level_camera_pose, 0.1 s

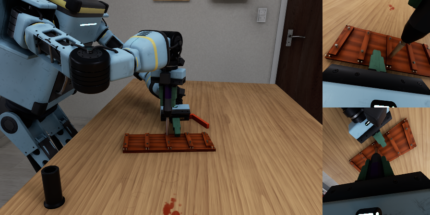R 27 291 906, 1 100 1, 95 0 -32, 30. L 64 408 913, 6 50 -86, -100 1 -7, 0. Base. Camera 431, 0 32 95, 100 -1 0
R507573477501600501595500468030 L516602478506550414400501493000 B500500500

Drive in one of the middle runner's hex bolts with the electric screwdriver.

R507574476500600501595500468000 L516606479506553415400500493000
